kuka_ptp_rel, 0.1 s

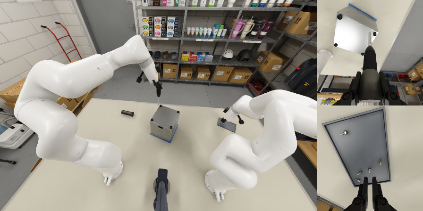R joints -34 19 12 126 7 34 100, 520 -498 811, 8 11 -99, -79 62 0, 8. L joints 1 -11 20 103 26 76 114, 467 70 1175, 6 -42 -91, 99 14 0, 34. Camera -81 9 1568, 68 8 -73, 11 -99 0

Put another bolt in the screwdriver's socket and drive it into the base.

R: PTP_REL {A1 0.43, A2 0.13, A3 -0.28, A4 0.28, A5 -0.59, A6 -0.71, A7 0.57}
R: GRIP(9.0)
L: PTP_REL {A1 -0.02, A2 -0.13, A3 -0.07, A4 0.41, A5 0.08, A6 -0.21, A7 -0.22}
L: GRIP(19.8)
